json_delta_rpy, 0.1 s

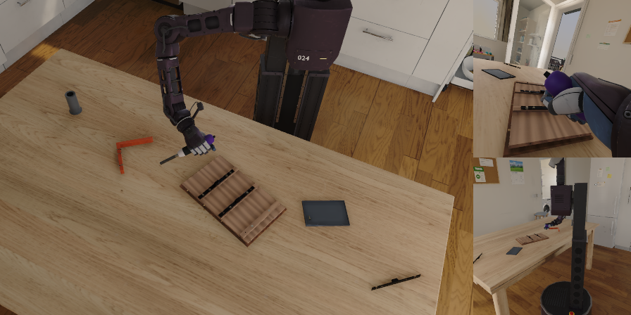R 278 -315 82, 29 60 -75, 87 17 47, 0, tips 30 51 88, 16 29 63, 5 27 62, -7 23 58, -18 24 54. Base. Camera 1176 -297 1208, -62 5 -79, 1 100 6

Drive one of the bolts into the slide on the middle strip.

{"arm": {"position": {"x": -10.2, "y": -18.8, "z": -7.6}, "rotation": {"roll": -2.6, "pitch": 0.3, "yaw": 0.3}}}
